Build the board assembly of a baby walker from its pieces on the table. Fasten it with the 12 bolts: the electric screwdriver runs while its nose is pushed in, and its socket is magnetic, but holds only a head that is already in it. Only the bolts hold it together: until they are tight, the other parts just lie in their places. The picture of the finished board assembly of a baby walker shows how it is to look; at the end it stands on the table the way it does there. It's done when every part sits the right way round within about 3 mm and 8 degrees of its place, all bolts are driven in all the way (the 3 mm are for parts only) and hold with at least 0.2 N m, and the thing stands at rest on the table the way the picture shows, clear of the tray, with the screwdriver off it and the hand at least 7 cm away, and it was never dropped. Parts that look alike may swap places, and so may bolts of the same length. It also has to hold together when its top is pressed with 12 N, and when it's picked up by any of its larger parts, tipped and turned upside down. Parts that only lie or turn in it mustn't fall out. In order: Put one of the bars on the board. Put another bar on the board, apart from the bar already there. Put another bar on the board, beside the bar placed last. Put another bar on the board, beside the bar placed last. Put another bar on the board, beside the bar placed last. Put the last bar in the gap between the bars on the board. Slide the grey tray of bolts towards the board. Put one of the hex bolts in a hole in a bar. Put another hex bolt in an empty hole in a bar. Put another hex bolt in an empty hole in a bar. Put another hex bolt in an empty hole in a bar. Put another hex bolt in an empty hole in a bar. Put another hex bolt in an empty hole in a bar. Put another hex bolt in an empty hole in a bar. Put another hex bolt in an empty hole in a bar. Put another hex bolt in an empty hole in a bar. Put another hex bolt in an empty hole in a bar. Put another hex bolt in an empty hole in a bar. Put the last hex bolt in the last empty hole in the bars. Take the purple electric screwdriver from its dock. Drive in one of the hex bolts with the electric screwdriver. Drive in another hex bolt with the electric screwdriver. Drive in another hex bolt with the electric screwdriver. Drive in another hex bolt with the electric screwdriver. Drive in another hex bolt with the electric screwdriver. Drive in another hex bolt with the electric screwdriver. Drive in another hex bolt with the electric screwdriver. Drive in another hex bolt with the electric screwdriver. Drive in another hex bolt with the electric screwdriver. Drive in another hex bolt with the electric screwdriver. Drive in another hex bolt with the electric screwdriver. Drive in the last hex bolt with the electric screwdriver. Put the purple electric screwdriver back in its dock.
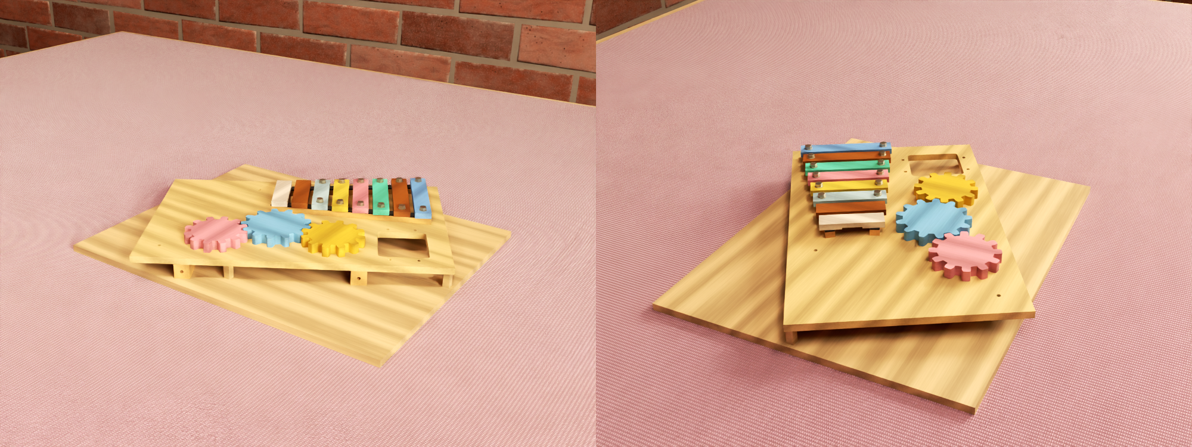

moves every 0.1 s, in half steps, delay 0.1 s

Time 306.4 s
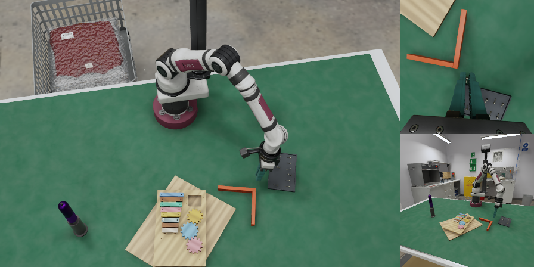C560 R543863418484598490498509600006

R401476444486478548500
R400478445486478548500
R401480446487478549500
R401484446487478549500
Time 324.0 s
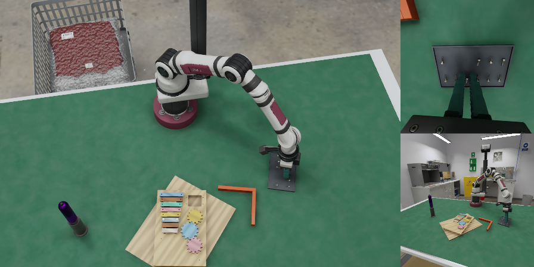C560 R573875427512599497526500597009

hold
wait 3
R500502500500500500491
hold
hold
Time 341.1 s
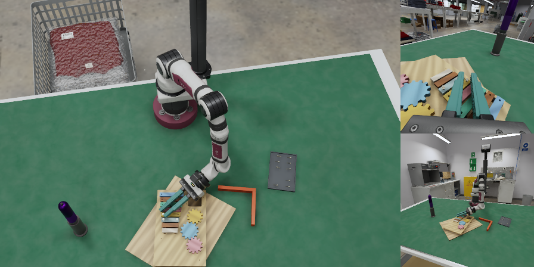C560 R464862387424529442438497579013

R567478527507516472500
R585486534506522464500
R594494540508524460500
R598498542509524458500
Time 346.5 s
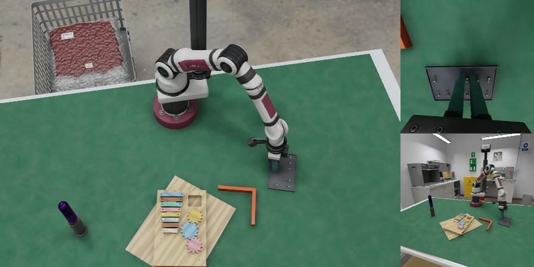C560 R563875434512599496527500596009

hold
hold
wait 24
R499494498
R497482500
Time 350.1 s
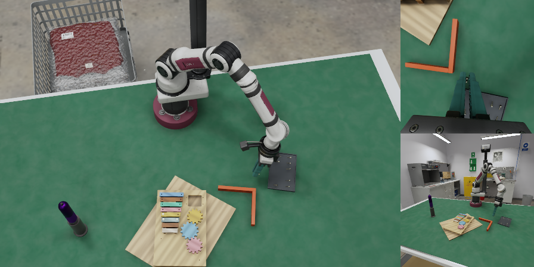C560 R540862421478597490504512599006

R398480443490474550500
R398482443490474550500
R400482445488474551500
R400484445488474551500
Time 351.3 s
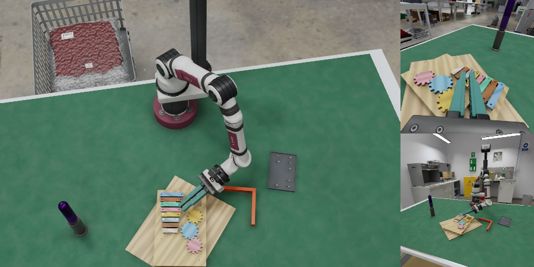C560 R478857388424533445441500581006

R497520500500498503500
R500510500
hold
R500500500
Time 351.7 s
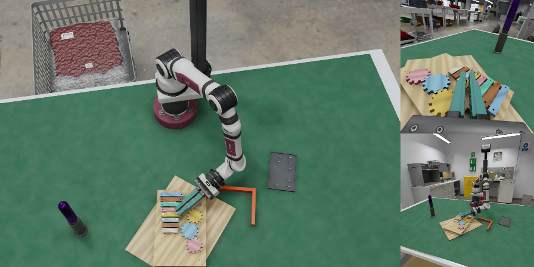C560 R476861387424529443439498579006

hold
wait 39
R502504499503498500500
R500508497506496501500
hold
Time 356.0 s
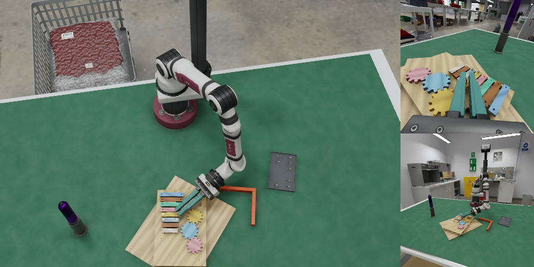C560 R476862387424530442439496579006

hold
hold
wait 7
R500500500497502500500
R500504500
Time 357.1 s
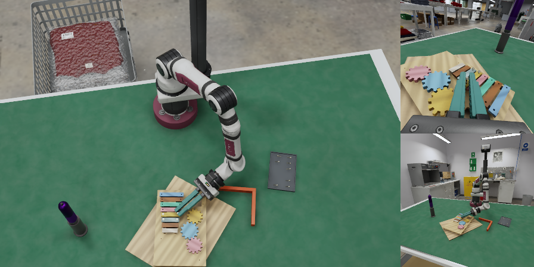C560 R476862386424531442438496578006

R500506500
R500506500
R500508500
R500508500
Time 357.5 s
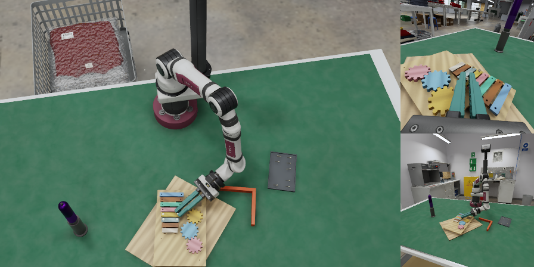C560 R476863386424530442439497579006

R500506500
R500504500
hold
hold
hold
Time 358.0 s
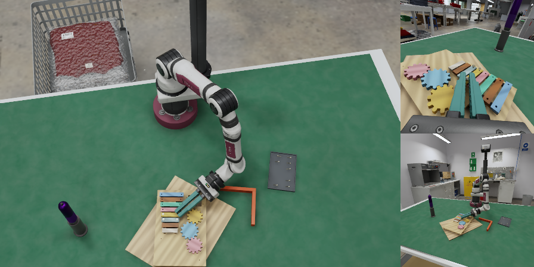C560 R476864387424530442439497579006

hold
R500502500500500500514
R500502500500500500507
hold
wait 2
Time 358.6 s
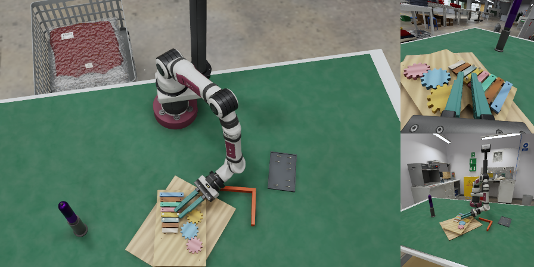C560 R476865387424530442439497579013

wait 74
R502490499499500498500
R503476500498502497497
R514470505489508488506
R530470510475518476500
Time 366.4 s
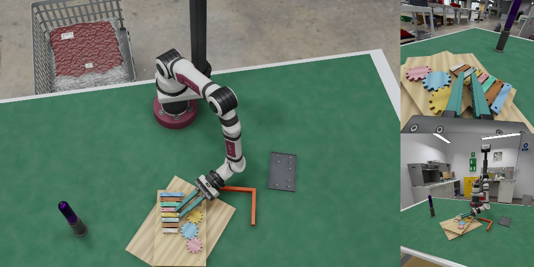C560 R476862387424530442439498579013

R541478512465524469500
R544488512462526466500
R544492512464528464500
R545494514465528466500
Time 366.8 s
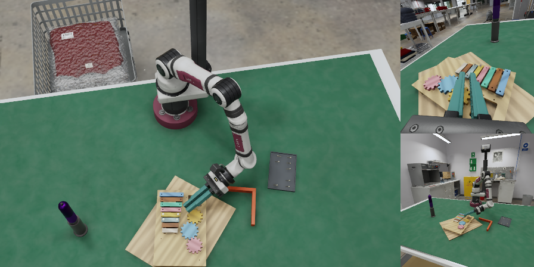C560 R485858389422534447455529584009

R545496514465528466500
R543496515465528466500
R545498514465528466500
R546500516465530466500
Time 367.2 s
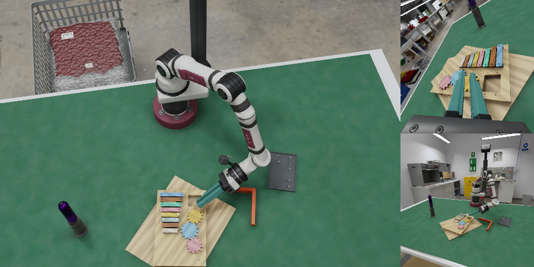C560 R495856392422541454485560579009

R546500516466532468500
R545500514466532468500
R545500514468532467500
R548502514468532467500
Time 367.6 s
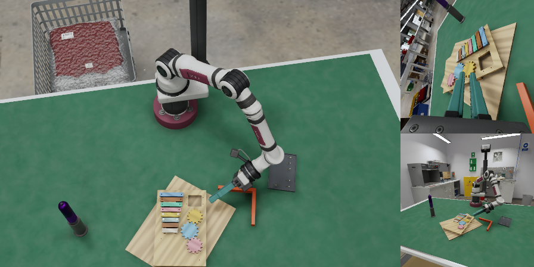C560 R505857396422549460519578560009

R549502516469534468500
R547504517469534468500
R547506517469536468500
R546506516472536469500
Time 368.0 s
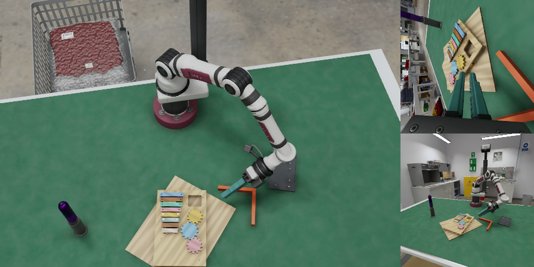C560 R516857399426559467550581531009

R548506514472538469500
R549506516472540469500
R550506518473540470500
R550506518476540471500
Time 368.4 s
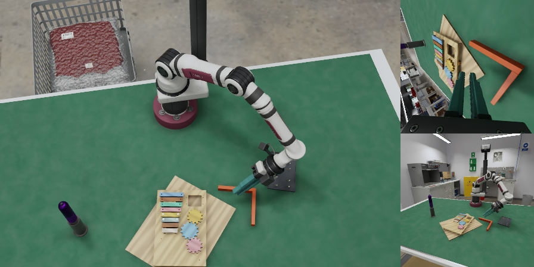C560 R527858403432568473572569496009

R550508518477542469500
R550508518477542469500
R551508519479542471500
R551508519479544471500
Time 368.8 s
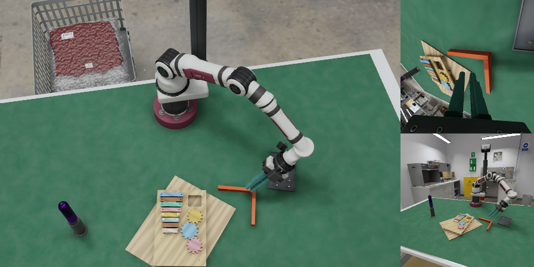C560 R538860407441578480578549460009

R550508518481546471500
R552510516484546472500
R553512518484546472500
R553512518486548471500
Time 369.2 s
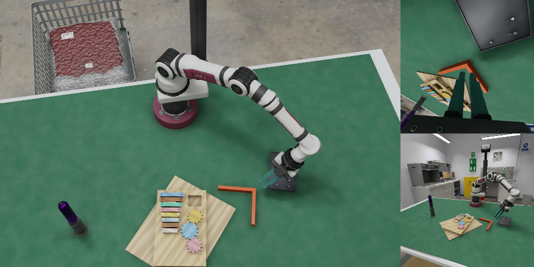C560 R550861411452587487566526430009

R553514518487550472500
R553516518490548473500
R554516520493548473500
R554514520493550473500
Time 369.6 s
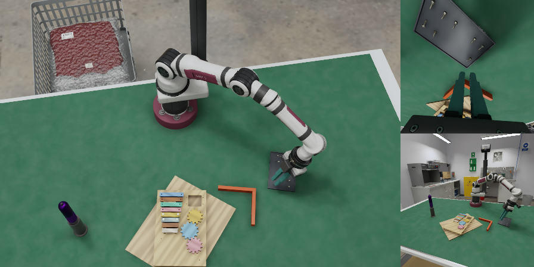C560 R561864415466594493539507408009

R554520520495550474500
R553526518498548474500
R539530513500536480500
R520530507500518490500
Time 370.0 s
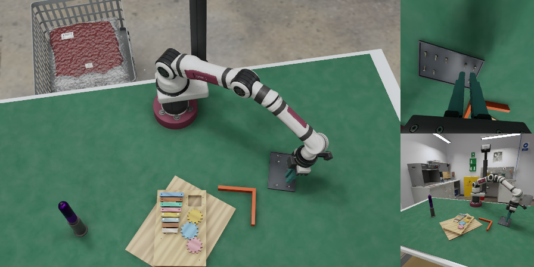C560 R573868419483599499502500400009

R507522502499506496500
R500510500
hold
hold
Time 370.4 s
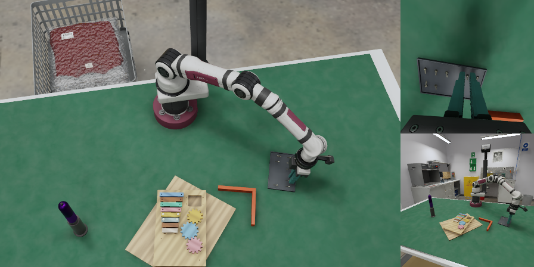C560 R576873420487599501494500400009

hold
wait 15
R503500500
R503502500
R503506500
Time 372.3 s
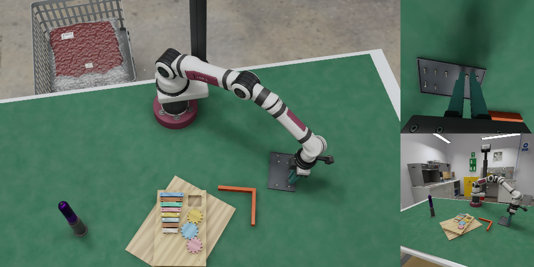C560 R576873420487599501494500400009

R500508500
R500508500
R500508500
R500508500
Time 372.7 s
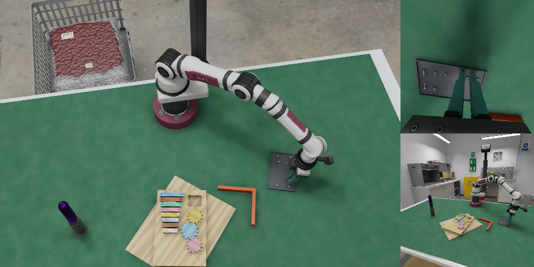C560 R576874420487599501494500400009

R500506500
hold
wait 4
R500502500500500500491
hold
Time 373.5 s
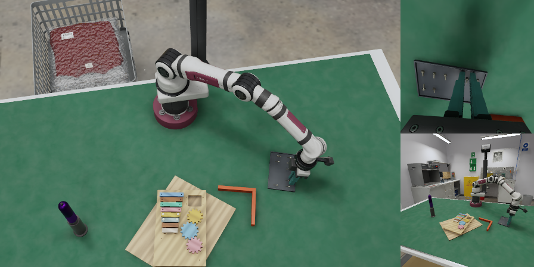C560 R576875420487599501494500400009

hold
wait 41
R500500500
R497488500501498502500
R490474497501494504500
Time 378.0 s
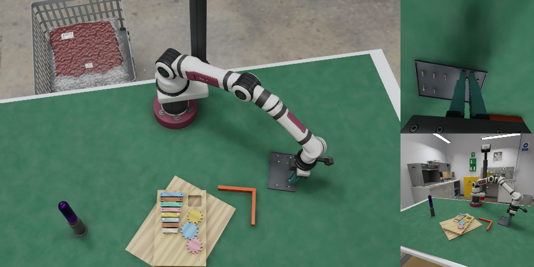C560 R576875420487599501494500400006

R471470491501478514500
R449476485503462525500
R440484482506454528500
R439490481507450530500
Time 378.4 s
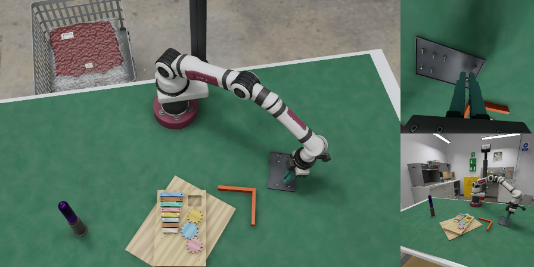C560 R569869418476597498514502401006

R436492480508450531500
R437492482511452532500
R439492481513454531500
R439492481515454531500
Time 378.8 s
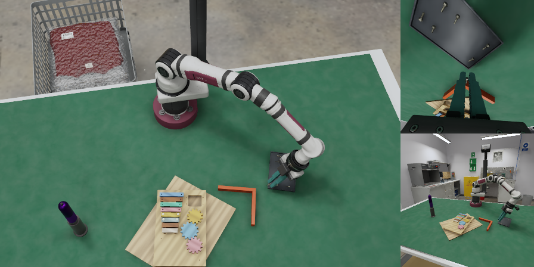C560 R555867414458590493547515413006

R437492482517454530500
R437494482518454531500
R438492483520454530500
R440490482523456531500
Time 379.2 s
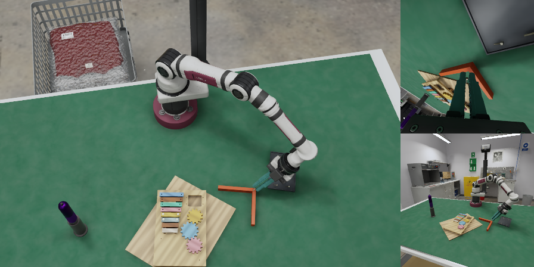C560 R542866410443581486568537437006

R441490481523456531500
R443492483524458529500
R441492484527458530500
R440490482528460531500
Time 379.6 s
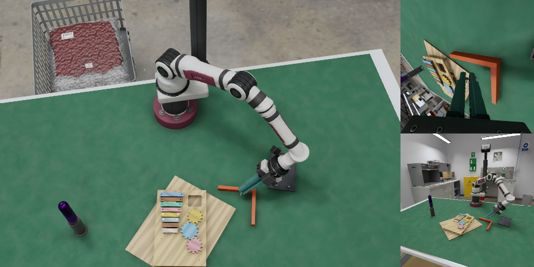C560 R529864406433571479573561469006

R443490483528460531500
R444492484528460531500
R444492484531462532500
R442492486531464532500
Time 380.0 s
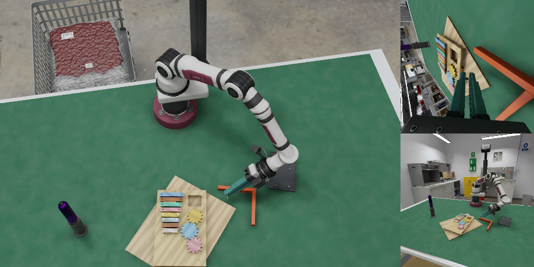C560 R516863403425560472561579505006

R442492486531464532500
R445492486534466532500
R446492488534468532500
R444492489534466532500
